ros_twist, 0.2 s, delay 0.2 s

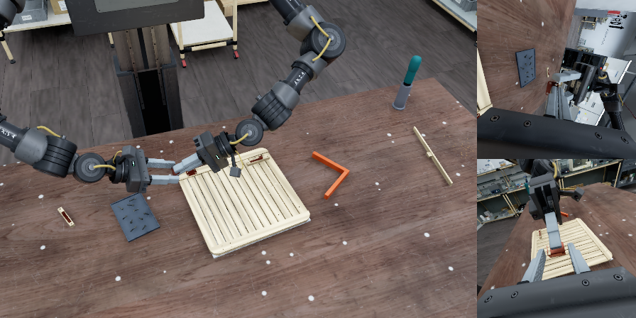R 470 -11 182, 0 92 -38, 100 0 0, 43. L 472 8 189, 1 -93 -38, -1 -38 93, 0. Base. Camera 1188 -60 1007, -64 21 -74, 30 95 1

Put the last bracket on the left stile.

right_twist: {linear: {x: -0.002, y: -0.083, z: 0.036}, angular: {x: 0.00, y: 0.00, z: 0.00}}
right_gripper: {position: 0.043}
left_twist: {linear: {x: -0.001, y: 0.010, z: 0.031}, angular: {x: 0.00, y: 0.00, z: 0.00}}
left_gripper: {position: 0.000}
cmd_vel: {linear: {x: 0.000, y: 0.000}, angular: {z: 0.00}}
